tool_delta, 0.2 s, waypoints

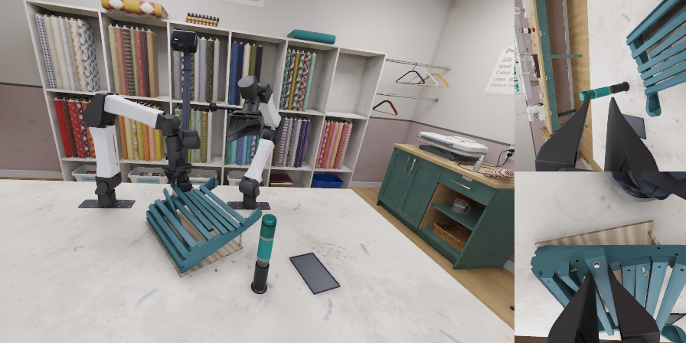R -286 435 843, 17 96 -20, 75 0 66, 18. L -74 191 758, -12 59 -80, 13 81 58, 24. Camera 556, 4 37 93, 99 -11 0

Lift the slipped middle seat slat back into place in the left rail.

R496499503501491500490 L500501501499500501500
